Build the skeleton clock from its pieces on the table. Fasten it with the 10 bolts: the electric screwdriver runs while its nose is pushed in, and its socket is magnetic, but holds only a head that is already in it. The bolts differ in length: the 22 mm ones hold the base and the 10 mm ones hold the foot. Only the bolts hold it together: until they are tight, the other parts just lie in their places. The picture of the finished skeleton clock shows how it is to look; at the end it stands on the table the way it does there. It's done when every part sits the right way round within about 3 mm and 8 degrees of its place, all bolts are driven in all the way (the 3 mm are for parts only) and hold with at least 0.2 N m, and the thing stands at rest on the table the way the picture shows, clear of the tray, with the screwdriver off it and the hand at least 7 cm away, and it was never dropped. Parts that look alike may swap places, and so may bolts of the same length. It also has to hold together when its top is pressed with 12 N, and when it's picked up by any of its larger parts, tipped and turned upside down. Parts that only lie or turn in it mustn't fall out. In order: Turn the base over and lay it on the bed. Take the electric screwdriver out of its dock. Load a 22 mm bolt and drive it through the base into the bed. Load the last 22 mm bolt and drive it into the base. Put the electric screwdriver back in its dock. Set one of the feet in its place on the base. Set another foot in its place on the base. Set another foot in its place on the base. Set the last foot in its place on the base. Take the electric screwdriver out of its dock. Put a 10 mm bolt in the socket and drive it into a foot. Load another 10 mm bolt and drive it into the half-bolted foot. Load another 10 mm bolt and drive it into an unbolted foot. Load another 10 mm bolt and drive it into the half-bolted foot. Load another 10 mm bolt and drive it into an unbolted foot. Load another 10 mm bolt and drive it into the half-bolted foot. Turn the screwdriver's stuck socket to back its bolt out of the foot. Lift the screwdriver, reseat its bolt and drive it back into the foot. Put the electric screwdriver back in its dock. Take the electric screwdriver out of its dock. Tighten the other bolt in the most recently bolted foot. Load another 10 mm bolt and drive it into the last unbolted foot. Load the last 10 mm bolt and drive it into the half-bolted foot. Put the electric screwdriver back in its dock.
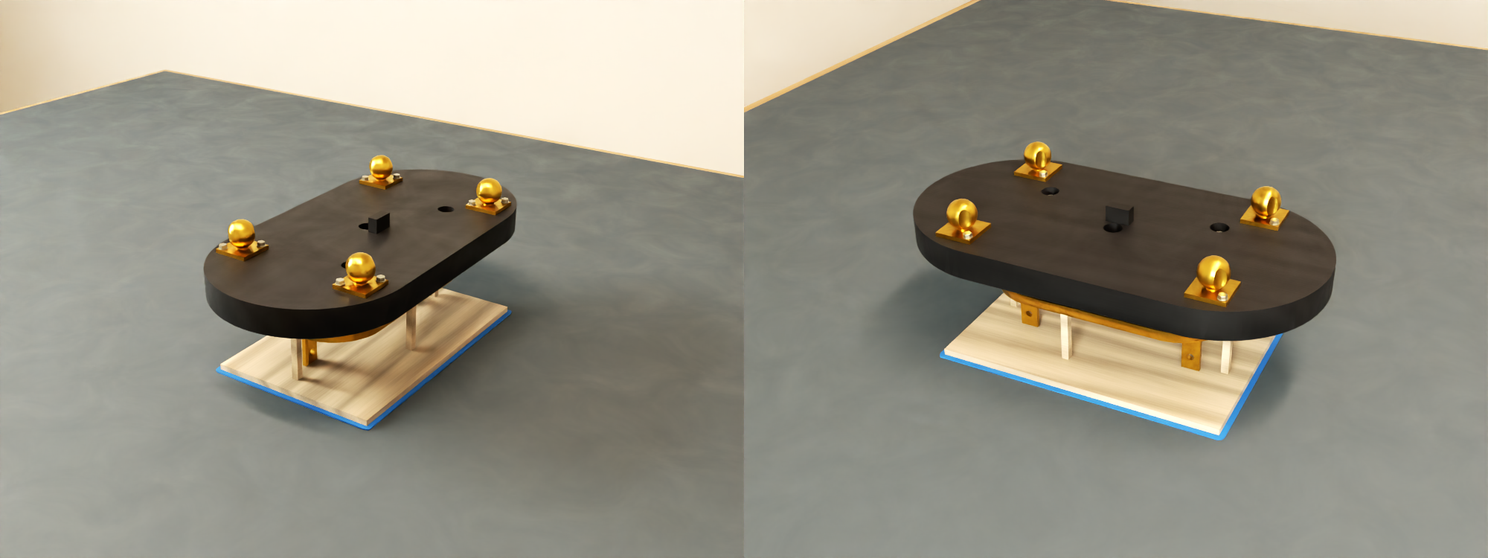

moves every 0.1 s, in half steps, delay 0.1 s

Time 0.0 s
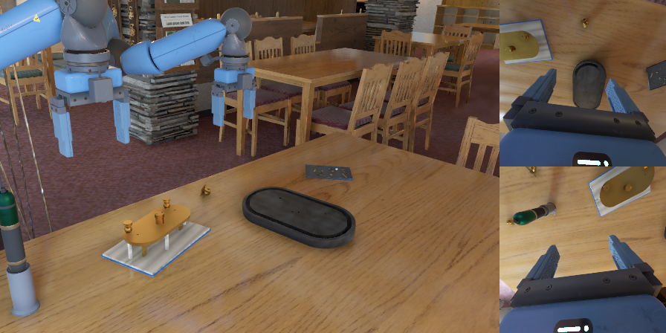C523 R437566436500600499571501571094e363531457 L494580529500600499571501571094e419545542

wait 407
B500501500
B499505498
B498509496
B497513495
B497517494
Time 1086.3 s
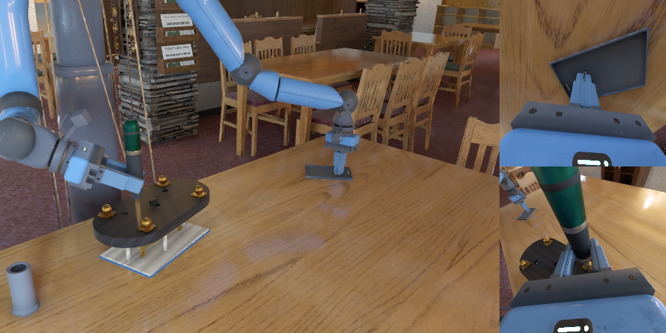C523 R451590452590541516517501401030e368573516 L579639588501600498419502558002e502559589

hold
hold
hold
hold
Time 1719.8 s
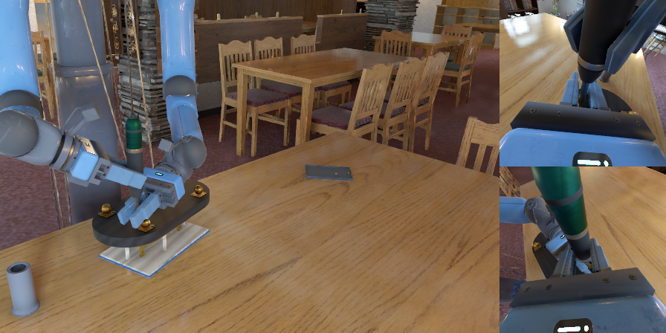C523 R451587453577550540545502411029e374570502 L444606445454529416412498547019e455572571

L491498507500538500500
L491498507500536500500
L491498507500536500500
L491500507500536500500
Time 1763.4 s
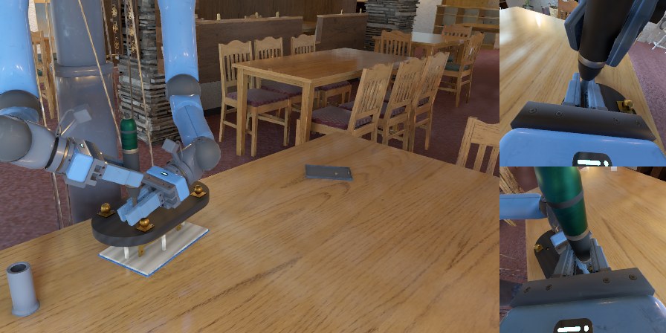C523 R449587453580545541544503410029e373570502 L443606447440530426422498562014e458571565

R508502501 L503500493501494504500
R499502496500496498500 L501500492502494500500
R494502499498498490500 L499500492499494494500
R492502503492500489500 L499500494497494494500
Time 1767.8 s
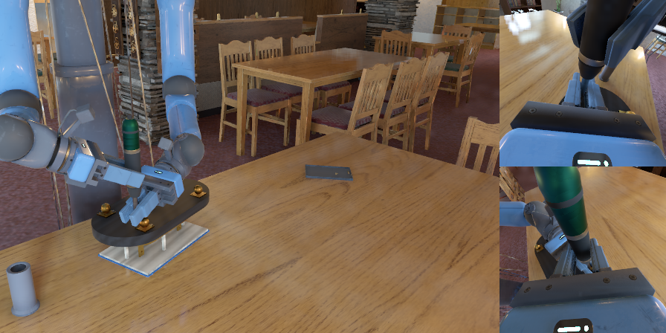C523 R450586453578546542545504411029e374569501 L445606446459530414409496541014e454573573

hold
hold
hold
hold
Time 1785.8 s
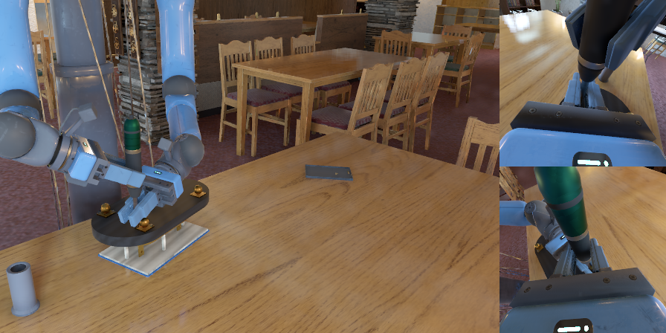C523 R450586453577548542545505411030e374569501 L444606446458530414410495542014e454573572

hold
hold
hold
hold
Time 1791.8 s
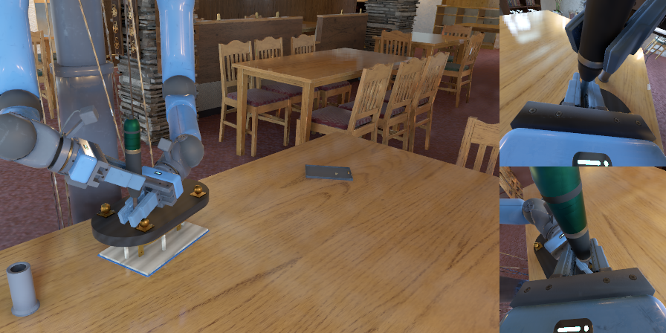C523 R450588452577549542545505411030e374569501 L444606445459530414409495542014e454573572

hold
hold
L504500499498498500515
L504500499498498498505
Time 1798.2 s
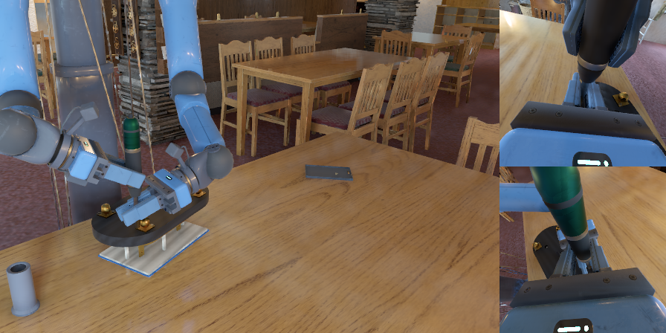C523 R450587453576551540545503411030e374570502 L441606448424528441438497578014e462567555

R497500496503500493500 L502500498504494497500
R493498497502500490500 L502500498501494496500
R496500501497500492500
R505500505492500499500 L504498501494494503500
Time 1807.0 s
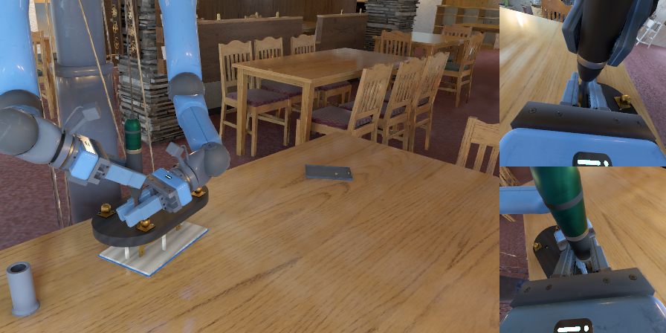C523 R450587452576551541545505411030e374569501 L442606447427528438434496575019e461568558

L491500509502538500500
R498494500498500498500 L493498509500538500500
L495498509500528498500
L497498507500514498500
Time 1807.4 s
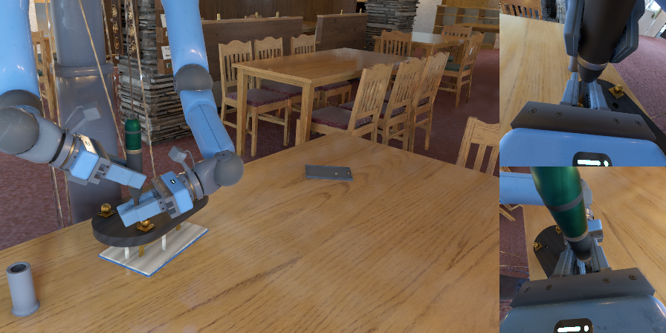C523 R450587452575552541545505411030e374569501 L441606449413528460458496590019e467560543

L498498502
L498498502500500500481
hold
hold
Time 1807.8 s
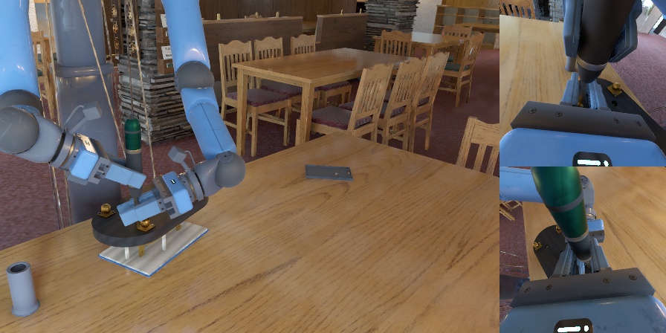C523 R450587452575552541545505411030e374569501 L441606449412529463461497592019e468558540

hold
hold
R500496500
L500500500
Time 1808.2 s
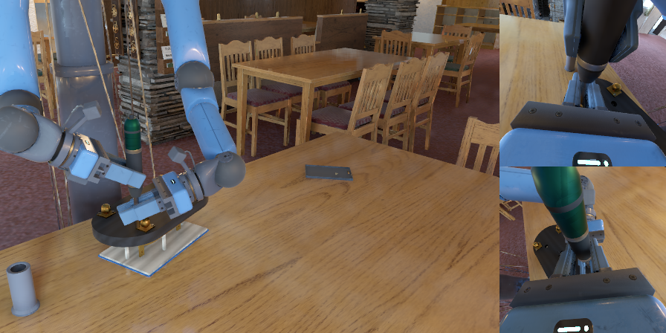C523 R450587452575552541545505411030e374569501 L440606449411529463461496592014e468557540

hold
hold
hold
hold
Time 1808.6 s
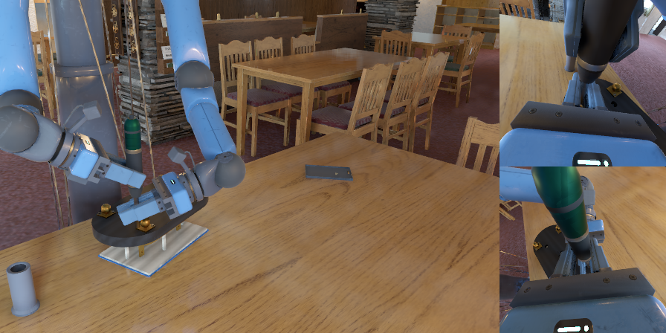C523 R450587452575552541545505411030e374569501 L440606449411528463461496592014e468557539

hold
hold
hold
hold
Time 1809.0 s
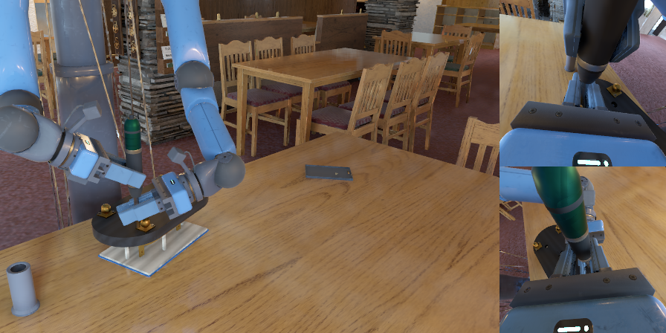C523 R450587452575552541545505411030e374569501 L440606449411528463461496592014e468557540

hold
hold
R498498500
R496498501499500494500 L502498502499496496500
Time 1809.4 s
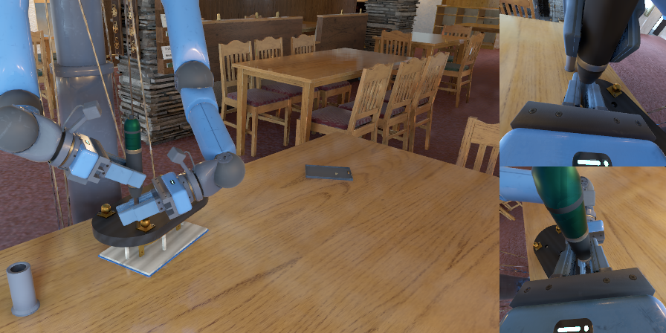C523 R450587452575552541545505411030e374569501 L440606449411528463461496592014e468557540

R498500502497500494500 L502498502497494496500
R503500508492500499500 L505496503494494501500
L505496503494494501500
R500498500499500496500 L504498501500494498500
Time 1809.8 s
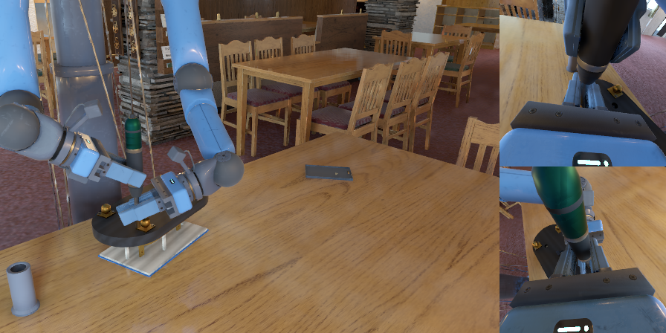C523 R450587453574554540546503411030e374569501 L440606449413528460457497590014e467559542

R495498497503500491500 L504500499501494496500
R493498497502500488500 L502500500499494496500
R496498501499500492500
R505498507492502501500 L506498501494494503500
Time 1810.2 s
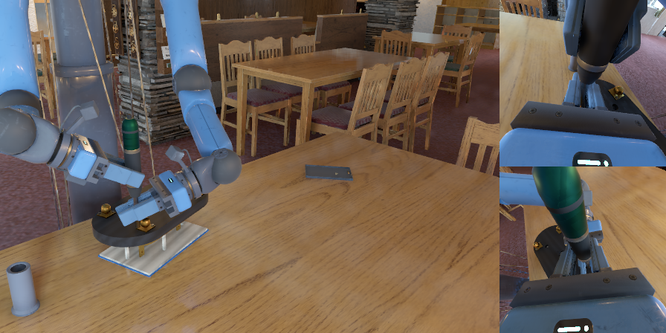C523 R450587452576550541546504411030e374569501 L440606448415530457454496589014e466561544

R507498507492500503500 L506498501494494503500
R500498500499500496500 L506498501500494498500
R495498495505500491500 L504500499503494495500
R493498495502500490500 L502500500501494496500
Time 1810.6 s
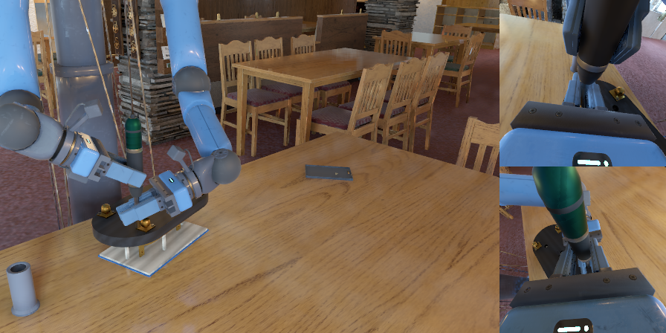C523 R450587452575552540545504411030e374569501 L441606448416529454451496587014e466562546

R496498503497500490500 L504498501497494496500
R503498508492500499500 L506496501494494503500
R507498507492500503500 L506496501495494505500
R502498502498500498500 L504498501498494500500
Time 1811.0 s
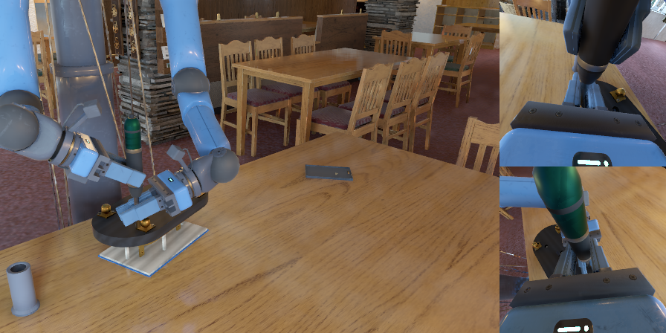C523 R450587453574554540545504411030e374570501 L441606448418527450447496585014e465563548

R495496497503500491500 L504498501501494496500
R491496497502500488500 L502500502501494494500
R496496501498500490500 L504500501497494496500
R505498507492502499500 L507498503494494503500
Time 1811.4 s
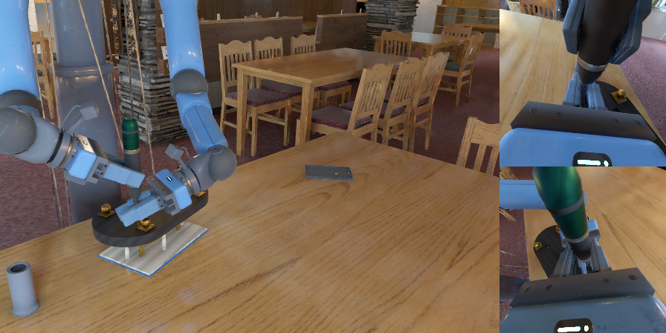C523 R450586452576550541546504411030e374569501 L441606448421530447444496583014e464565551

R509498507492500503500 L507498503494494503500
R502498500500500498500 L506500501500494500500
R495498495503500491500 L502502502503496495500
R491498497502500488500 L502502502501494494500
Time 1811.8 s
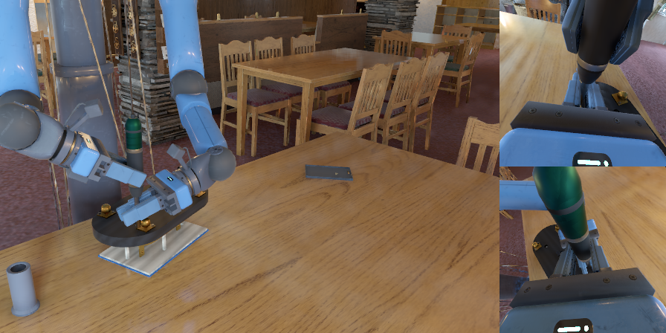C523 R450586452575552540545504411030e374569501 L441606447422529444440496580014e463565552

R496498503497500490500 L504500501497494496500
R505500507492500499500 L507498503494494503500
R507500507492500501500 L506498501497494505500
R502498502499500496500 L504500501500494500500
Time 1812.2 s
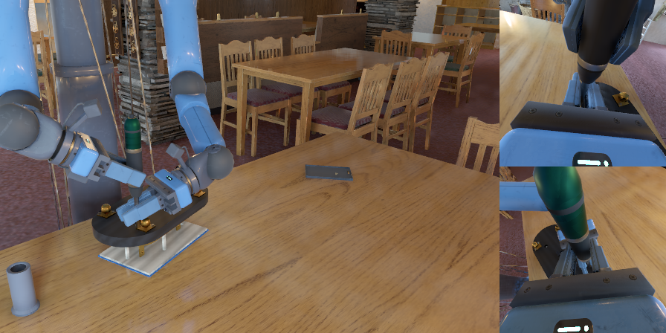C523 R450586453575554539545503411030e374570501 L442606447424527441438497578014e462566554

R498498498503498491500 L502500500501494496500
R493498497502500488500 L502500500501494496500
R496498501498500490500 L502500500499494496500
R503500508492500499500 L502498502496494503500
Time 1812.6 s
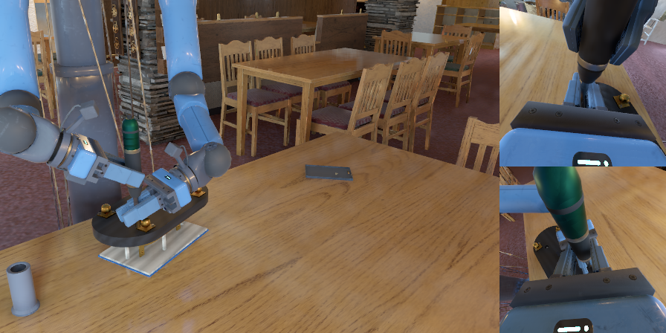C523 R450586452576550541545504411030e374569501 L442606447427530438434496575014e461567556

R507500507490500503500 L504496501495494505500
R502500502498500498500 L502498502500494500500
R495498497503500491500 L502500500503494495500
R491498497502498488500 L500500500501494494500
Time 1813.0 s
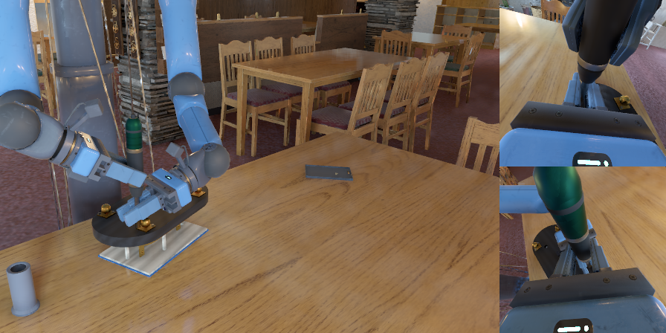C523 R450586453575553540545504411030e374569501 L442606447430528435431496573014e461568558

R496500501497500492500 L502498502500496498500
R505500505492500499500 L503498504496496503500
R507500505492500501500 L505498503497494505500
R502498500498500498500 L502498502500494500500
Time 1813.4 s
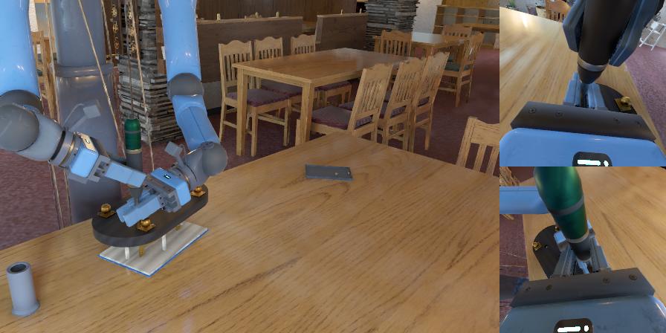C523 R450586453575553540545503411030e374569501 L442606447432528432429496570014e460569560

R497500496503500491500 L500500500503494495500
R493498497500500488500 L500500500501494496500
R496498503497500490500 L500498500498494498500
R503500508492500501500 L502498500494494503500
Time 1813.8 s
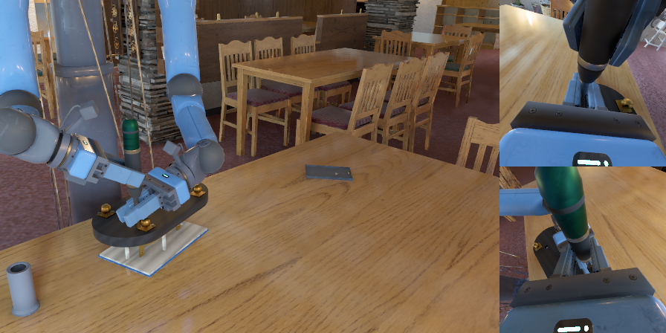C523 R450586452576550541545504411030e374569501 L442606446436530430426497567014e459569561

R507500507490500503500 L504496499497494505500
R502500500498500498500 L502498500502494500500
R495498497503500491500 L500500498503494495500
R491498497500500488500 L500500500501494496500
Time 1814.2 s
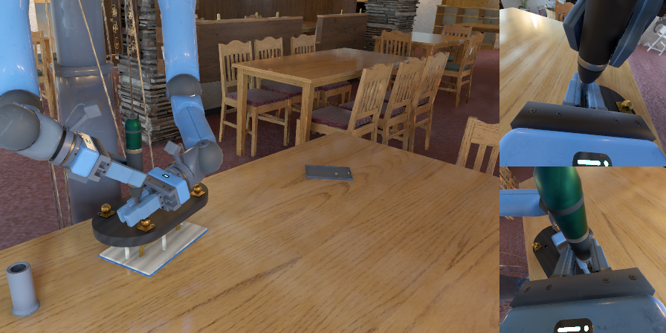C523 R450586452575552541545504411030e374569501 L443606446438529427423496564014e458570563

R496500503497500492500 L500498502498496498500
R503502508492500501500 L505498503494496503500
R505500509490500503500 L505498503497494505500
R502500500498500500500 L504500501500494502500
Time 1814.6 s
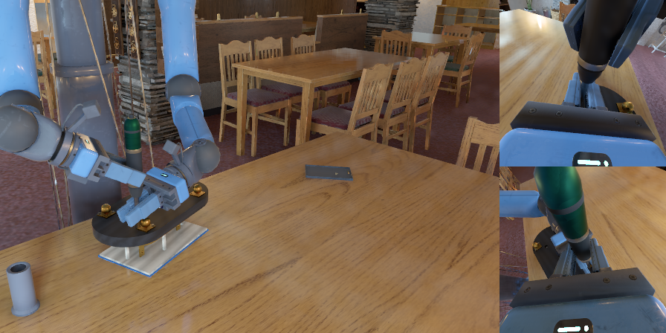C523 R450586453575553540545503411030e374570501 L443606446440528425421497561014e458571565

R495500495503500493500 L502502500504494497500
R491498495502500488500 L500502500503494495500
R494500503497500490500 L502500502497494496500
R505502507490500502500 L504498501494496503500
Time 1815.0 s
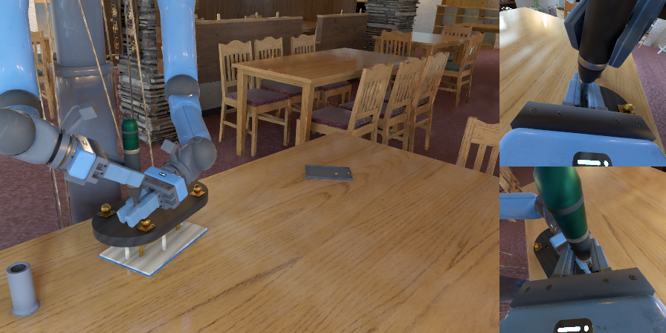C523 R450586452576550541545504411030e374569501 L443606446444530423418497558014e457571566

R507502507490500503500 L504500501497494505500
R502502500498500498500 L504500499502494502500
R495502495503500493500 L502500500504496497500
R491500495500500490500 L500500500501496496500
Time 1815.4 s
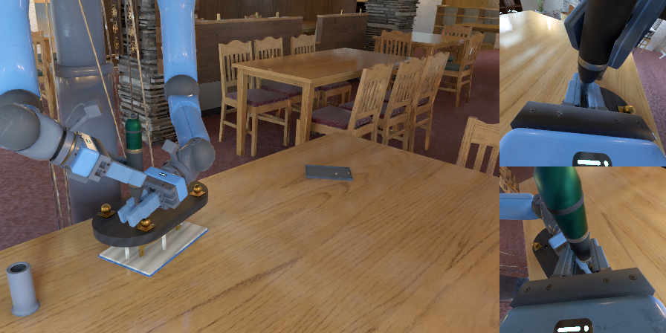C523 R450586453575552541545504411030e374569501 L444606446447529420416496555014e456571568

R494498501 L502500502500494498500
R501498508490502502500 L502498502494494503500
R503500508490500503500 L504498501497494505500
R500498500498498500500 L502500500502496502500
